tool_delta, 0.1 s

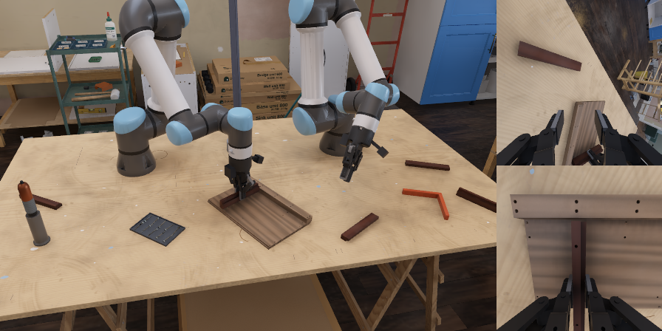R -18 802 1115, 0 100 0, 66 0 -75, 15. L 320 695 1069, -34 79 -51, -44 -61 -66, 46. Camera 1615, 1 53 85, 100 -1 0

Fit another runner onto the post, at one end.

R500501506499500500485 L513465479509525466500
